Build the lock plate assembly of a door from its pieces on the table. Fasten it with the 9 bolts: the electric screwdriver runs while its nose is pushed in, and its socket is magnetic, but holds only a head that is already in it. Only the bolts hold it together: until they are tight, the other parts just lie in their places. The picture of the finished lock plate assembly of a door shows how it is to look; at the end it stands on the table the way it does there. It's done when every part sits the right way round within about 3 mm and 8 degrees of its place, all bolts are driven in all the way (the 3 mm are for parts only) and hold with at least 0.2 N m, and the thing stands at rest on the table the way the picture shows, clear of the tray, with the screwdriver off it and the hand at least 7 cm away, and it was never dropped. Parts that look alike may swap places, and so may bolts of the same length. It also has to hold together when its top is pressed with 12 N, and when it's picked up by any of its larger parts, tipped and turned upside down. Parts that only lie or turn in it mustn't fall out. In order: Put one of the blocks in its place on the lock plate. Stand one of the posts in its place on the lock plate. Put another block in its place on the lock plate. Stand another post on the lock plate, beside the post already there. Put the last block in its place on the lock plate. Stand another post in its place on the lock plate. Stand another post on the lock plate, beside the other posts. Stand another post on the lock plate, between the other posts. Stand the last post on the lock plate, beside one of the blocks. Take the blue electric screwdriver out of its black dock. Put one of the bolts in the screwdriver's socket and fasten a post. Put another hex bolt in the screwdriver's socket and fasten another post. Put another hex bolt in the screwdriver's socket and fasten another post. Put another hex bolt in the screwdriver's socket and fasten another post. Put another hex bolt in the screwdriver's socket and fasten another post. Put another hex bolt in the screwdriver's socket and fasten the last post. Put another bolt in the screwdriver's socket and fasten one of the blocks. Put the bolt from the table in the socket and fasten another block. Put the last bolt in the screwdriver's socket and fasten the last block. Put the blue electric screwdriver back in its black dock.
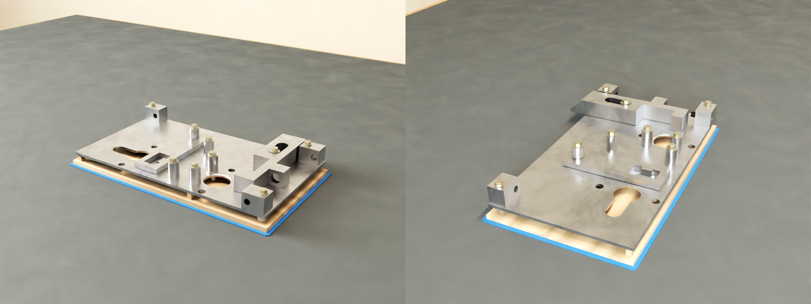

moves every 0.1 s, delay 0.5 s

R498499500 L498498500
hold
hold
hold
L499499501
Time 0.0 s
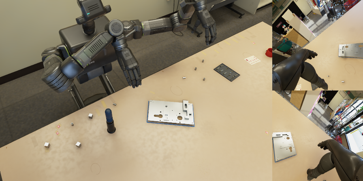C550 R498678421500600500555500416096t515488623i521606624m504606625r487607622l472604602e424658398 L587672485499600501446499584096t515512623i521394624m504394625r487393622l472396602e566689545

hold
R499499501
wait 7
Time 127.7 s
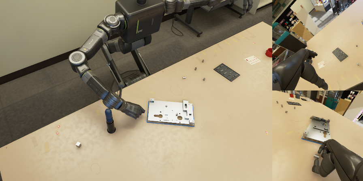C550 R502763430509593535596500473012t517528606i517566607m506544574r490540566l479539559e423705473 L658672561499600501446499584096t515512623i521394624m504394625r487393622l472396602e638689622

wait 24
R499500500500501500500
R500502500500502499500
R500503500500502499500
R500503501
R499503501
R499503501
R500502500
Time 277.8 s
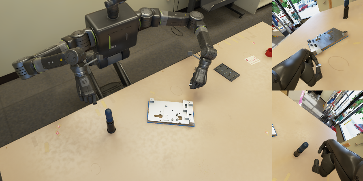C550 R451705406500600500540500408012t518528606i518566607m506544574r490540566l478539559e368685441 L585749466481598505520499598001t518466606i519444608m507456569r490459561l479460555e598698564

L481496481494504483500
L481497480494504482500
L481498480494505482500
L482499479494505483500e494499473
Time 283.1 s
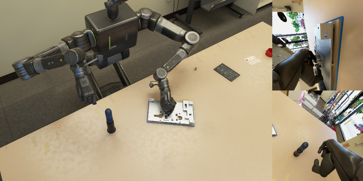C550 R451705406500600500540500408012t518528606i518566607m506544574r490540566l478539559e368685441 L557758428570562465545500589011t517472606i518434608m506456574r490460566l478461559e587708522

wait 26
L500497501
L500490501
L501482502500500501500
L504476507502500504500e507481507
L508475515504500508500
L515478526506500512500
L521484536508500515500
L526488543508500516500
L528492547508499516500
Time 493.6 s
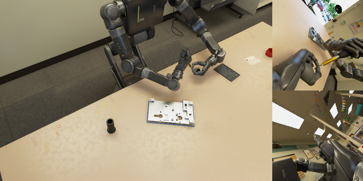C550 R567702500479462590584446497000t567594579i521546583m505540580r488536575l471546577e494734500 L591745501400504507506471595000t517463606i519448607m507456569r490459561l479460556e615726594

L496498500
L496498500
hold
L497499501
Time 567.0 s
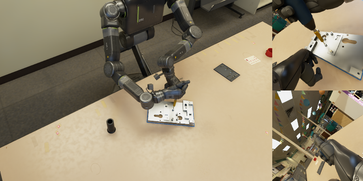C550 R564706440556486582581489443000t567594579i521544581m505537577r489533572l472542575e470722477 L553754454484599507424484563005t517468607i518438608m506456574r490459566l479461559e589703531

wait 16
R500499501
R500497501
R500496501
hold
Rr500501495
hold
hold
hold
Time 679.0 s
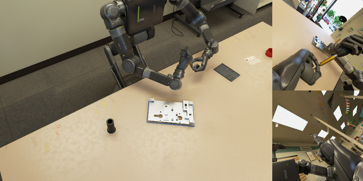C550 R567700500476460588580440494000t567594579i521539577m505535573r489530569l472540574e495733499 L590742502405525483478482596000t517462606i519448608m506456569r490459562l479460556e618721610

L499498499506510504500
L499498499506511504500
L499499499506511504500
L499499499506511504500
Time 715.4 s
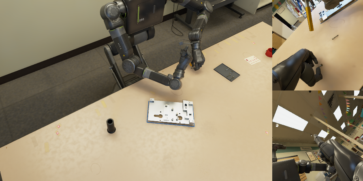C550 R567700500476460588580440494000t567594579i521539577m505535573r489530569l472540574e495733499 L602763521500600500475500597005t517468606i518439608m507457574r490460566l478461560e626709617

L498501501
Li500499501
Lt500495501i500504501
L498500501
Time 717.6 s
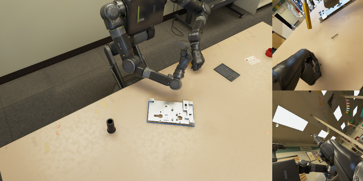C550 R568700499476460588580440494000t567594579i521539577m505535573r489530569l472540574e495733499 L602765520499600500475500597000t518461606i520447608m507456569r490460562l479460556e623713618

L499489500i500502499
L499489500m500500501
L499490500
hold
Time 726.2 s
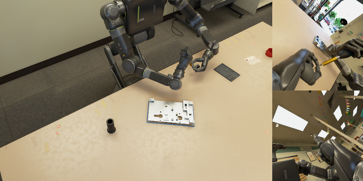C550 R567700499476460588580440494000t567594579i521539577m505535573r489530569l472540574e495733499 L591743502403513481478477595000t517461606i520448608m507456569r490459561l479460556e613726610

L497499500
L496499500
L496499500
L496499500
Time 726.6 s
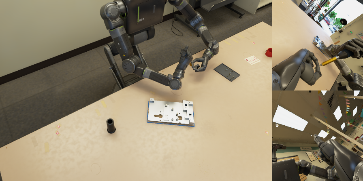C550 R567700499476460588580440494000t567594579i521539577m505535573r489530569l472540574e495733499 L591743502403513481478477595000t517461606i520448608m507456569r490459561l479460556e613726610

L497499500
L498498500501500498500
L498498500501501495500
L499497500501502493500
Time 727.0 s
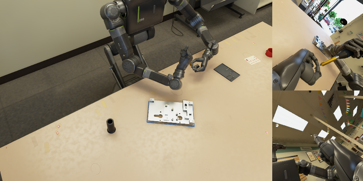C550 R567700499476460588580440494000t567594579i521539577m505535573r489530569l472540574e495733499 L590743502403513481478477595000t517461606i520448608m507456569r490459561l479460556e613726610

L500496499502502492500
L500496500502502492500
L500496500502502492500
Rl500500497 L500497500501502494500
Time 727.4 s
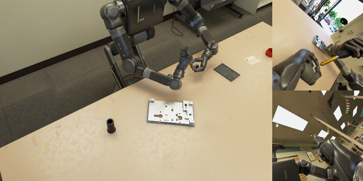C550 R567700499476460588580440494000t567594579i521539577m505535573r489530569l472540574e495733499 L590743502403515481478476595000t517462606i520448608m507456569r490459561l479460556e613726610

L499497500501502496500
L498498500502504499500
L498498499504507502500
L499498499505510504500
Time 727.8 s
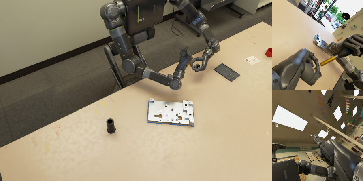C550 R567700499476460588580440494000t567594579i521539577m505535573r489530569l472540574e495733499 L590742502405528485478476595000t517462606i520448608m507456569r490459561l479460556e618722609

L499499499506511505500
L499499499506511505500
L498499499506511504500
L498498499506511504500
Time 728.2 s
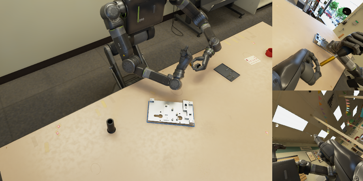C550 R567700500476460588580440494000t567594579i521539577m505534573r489530569l472540574e495733499 L590742502405530492484474595000t517462606i520448608m507456569r490459561l479460556e619721606

L498498499506511504500
L499499500504508503500
L499499500
hold
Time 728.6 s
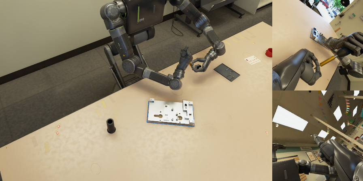C550 R568700499476460588580440494000t567594579i521539577m505534573r489530569l472540574e495733499 L590742502403523510501465594000t517462606i520448608m507456569r490459561l479460556e620721597

hold
Rm500501494
hold
hold
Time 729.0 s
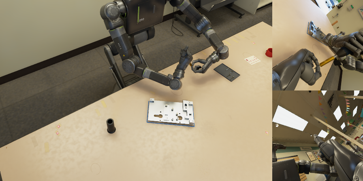C550 R568700499476459588580440494000t567594579i521539577m505534573r489530569l472540574e495733499 L590741502404517522513460591000t517462607i520448608m507456569r490459561l479460556e620720590

hold
hold
hold
hold
hold
hold
hold
hold
hold
hold
Lt501498499
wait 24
Lt500499499i500501499
Lt500499500i500501500
Lt500501500i500499500
Lt500502500i500498500
Lt500503500i500497500
Lt500506500i499492500m500500502r500500502l500500501
Li499492500m500500503l500500502
Lt500503500m500500504r500501503l500501502
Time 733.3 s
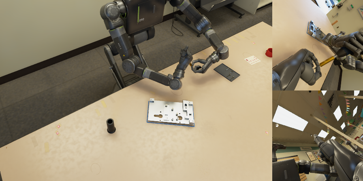C550 R567700499476460588580440494000t567594579i521539577m505534573r489530569l472540574e495733499 L590741502404518521513460591000t518462606i519448608m507456569r490459561l479460556e620720590

Li499498500r500500502l500500502
Lr500500502l500500502
L500499500r500500502
L503499500
L506499499
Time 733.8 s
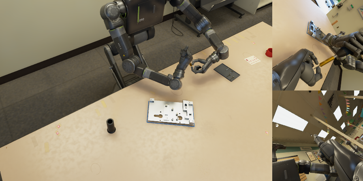C550 R568700499476460588580440494000t567594579i521539577m505534573r489530569l472540574e495733499 L590741502404518521513460591005t518468606i519439608m507457572r490459563l479460557e620720590

L511501499
R498498497499501500500 L509501496500499499500
R495498491499502500500 L499499488499497496500
R493497483499504501500 L490496480498494491500e503496497
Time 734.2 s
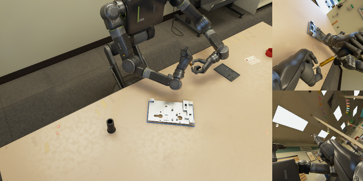C550 R567700499476460588580440494000t567594579i521539577m505534573r489530569l472540574e495733499 L591741502404518522513460591005t518468606i518438608m507457574r490460566l478461559e620720590

R491496476498506502500 L486494475498492487500
R489495469498508503500 L486494474498491485500
R486494462497509504500 L486495474499490485500
R486494457497511505500e480491478 L487496476500489485500
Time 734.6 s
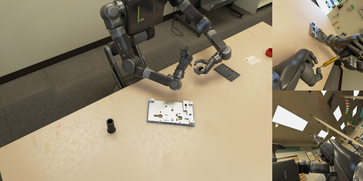C550 R567700498477460589580440494000t567594579i521539577m505534573r489530569l472540574e494733498 L594742500404520520510460591005t518468606i518438608m507457574r490460566l478461559e620720587

R488493454497514507500 L488496478500489484500
R490494455497516508500 L488496480501489484500
R493494458497516508500 L488496481502489485500
R496494461497516508500e489493490 L488497482503489485500
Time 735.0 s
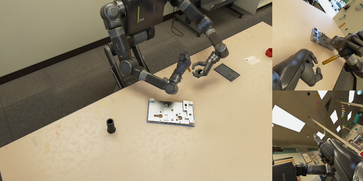C550 R564698485489461591582444486000t567594579i521539577m505534573r489530569l472540574e489731492 L589741488408539508492462592005t518468606i518438608m507457574r490460566l478461559e622717585

R499495464498516508500 L489498483504489485500
R500495466498516508500 L489499483505489486500
R501495467498516509500 L490500483506489486500
R503496468498516509500 L489501482506489486500
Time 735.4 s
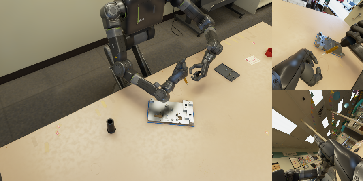C550 R561697466513465593583452471000t567594579i521539577m505534573r489530569l472540574e481727484 L584741479419558495469465588005t518468606i518438608m507457574r490460566l478461559e623714581

R505498469499516509500 L489502480507489487500
R506499469500516509500 L488503476508489487500
R507500469500516510500 L487505472508490488500
R508502469500515510500 L486506471507492490500
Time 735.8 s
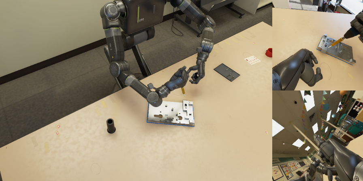C550 R562696451538471588579462453000t567594579i521539577m505534573r489530569l472540574e477725480 L580741471434574488449467579005t518468606i518438608m507457574r490460566l478461559e622712572

R508503470501515510500 L486506473505494493500e475490464
R509505474501514509500 L488506477503496496500
R509508480501513508500 L491506482502498498500
R508511488501509506500r500501494 L494504489
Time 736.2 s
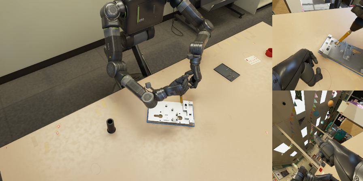C550 R565696438558476578572470438000t567594579i521539577m505534573r489530568l472540574e474723478 L577743462449585487433470568005t518468606i518438608m507457574r490460566l478461559e616711560

R505512496500505503500m500501494 L497501496
R503510501
Ri501500495
R501499502500500501500
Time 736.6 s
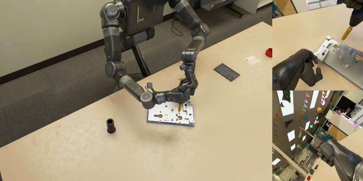C550 R569699423577485562560481422000t567594579i521539577m505534573r489530568l472540574e472720475 L571747450457590491426471560005t518468606i518438608m507457574r490460566l478461559e604707543

hold
R500498501
R500498501499500501500 L500499501
hold
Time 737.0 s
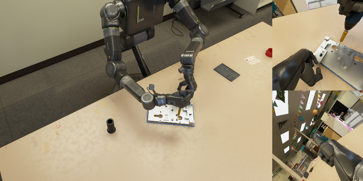C550 R571704422580486559557483419000t567594579i521539577m505534573r489529568l472540574e473721476 L570748449458590490426471560005t518468606i518438608m507457574r490460566l478461559e603707542

hold
R500498502
hold
hold
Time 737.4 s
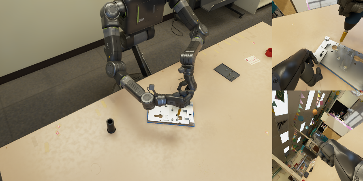C550 R571704422580487559557484419000t567594579i522539577m505534573r489529568l472540574e473721476 L570748449458590490426471560005t518468606i518438608m507457574r490460566l478461559e603707542

hold
hold
hold
hold
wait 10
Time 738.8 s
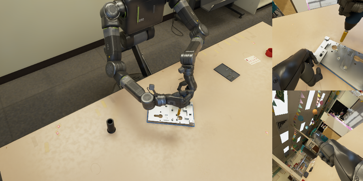C550 R571704422580487559557484419000t567594579i522539577m505534573r489529568l472540574e473721476 L570748449458590490426471560005t518468606i518438608m507457574r490460566l478461559e603707542

hold
hold
hold
hold
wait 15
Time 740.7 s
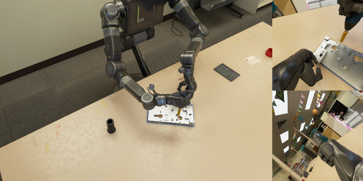C550 R571704422580487559557484419000t567594579i522539577m505534573r489529568l472540574e473721476 L570748449458590490426471560005t518468606i518438608m507457574r490460566l478461559e603707542

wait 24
R500500502
R500501502
R500502502
R500501502i500500495
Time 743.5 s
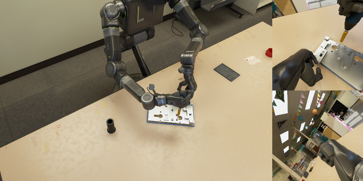C550 R571704422580487559557484419000t567594579i522539577m505534573r489529568l472540574e473721476 L570748449458590490426471560005t518468606i518438608m507457574r490460566l478461559e603707542

R500501501
R500500501
hold
hold
hold
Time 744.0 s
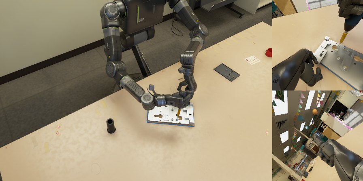C550 R571705422580487559557484419000t567594579i522539576m505534573r489529568l472540574e473722476 L570748449458590490426471560005t518468606i518438608m507457574r490460566l478461559e603707542

R500500501
hold
hold
hold
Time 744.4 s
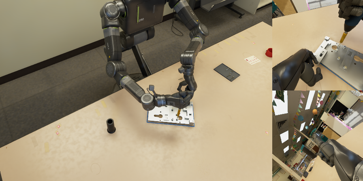C550 R571706422580487559557484419000t567594579i522539576m505534573r489529568l472540574e473721476 L570748449458590490426471560005t518468606i518438608m507457574r490460566l478461559e603707542

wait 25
R500498501
R500496501
hold
hold
R501497502m500501494
hold
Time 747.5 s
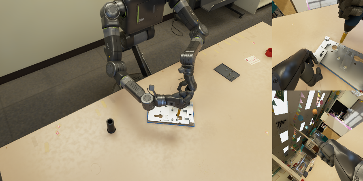C550 R571706422580487559557484419000t567594579i522539576m505534573r489529568l472540574e473721476 L570748449458590490426471560005t518468606i518438608m507457574r490460566l478461559e603707541

hold
hold
R500499501
R500500502
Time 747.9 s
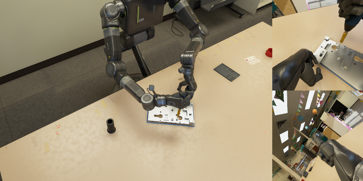C550 R571705422580487559557484419000t567594579i522539576m505534573r489529567l472540574e473721476 L570748449458590490426471560005t518468606i518438608m507457574r490460566l478461559e603707541

R500500502
R500500502
R501500501
R501500501
hold
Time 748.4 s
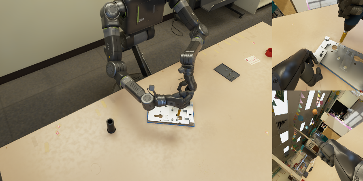C550 R571705422580487559557484419000t567594579i522539576m505534573r489529567l472540574e474721476 L570748449458590490426471560005t518468606i518438608m507457574r490460566l478461559e603707541

R500498502
hold
hold
hold
